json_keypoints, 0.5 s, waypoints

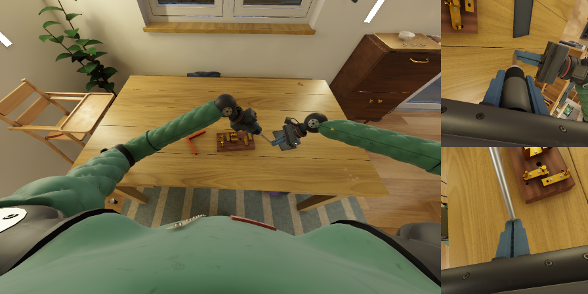R 579 -263 119, -1 62 -79, 100 0 0, 1. L 579 -147 220, 1 -71 -71, 0 -71 71, 31. Camera 132 -1 764, 54 3 -84, 4 -100 0
{"right": {"points": [580.2, -337.0, 213.1, 568.7, -262.8, 118.9, 590.1, -262.7, 118.8]}, "left": {"points": [577.8, -61.6, 304.5, 579.1, -164.5, 237.8, 578.8, -128.7, 201.8]}}

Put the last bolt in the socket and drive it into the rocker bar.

{"right": {"points": [580.0, -336.0, 214.2, 569.1, -261.1, 120.6, 589.4, -261.0, 120.5]}, "left": {"points": [576.6, -62.9, 303.1, 578.0, -162.0, 232.6, 577.8, -133.8, 204.2]}}
